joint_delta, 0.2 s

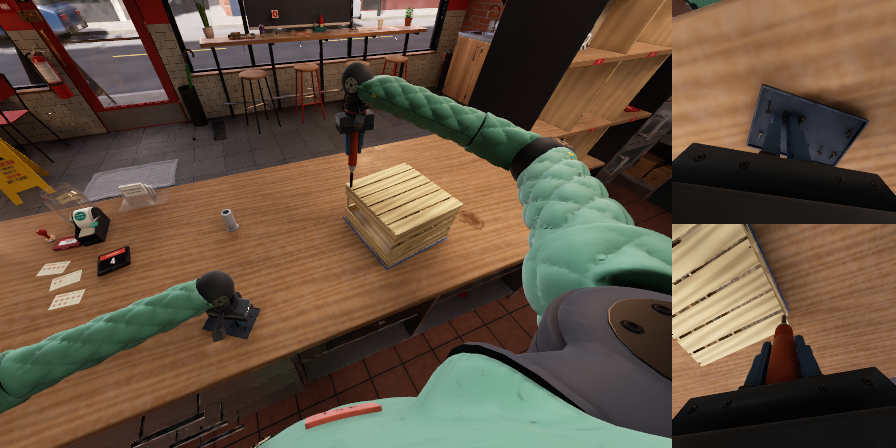R joints 72 53 -64 98 -99 102 -134, 808 -354 1106, 0 0 -100, 7 100 0, 31. L joints 49 47 -85 124 52 -84 50, 518 140 775, 0 0 -100, 45 89 0, 9. Torso joints 763. Base. Head -21 46. Camera 137 -30 1523, 64 -25 -72, -36 -93 0

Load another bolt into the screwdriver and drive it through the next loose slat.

R499500499500498498500490 L499501500500501503497501 B500500500
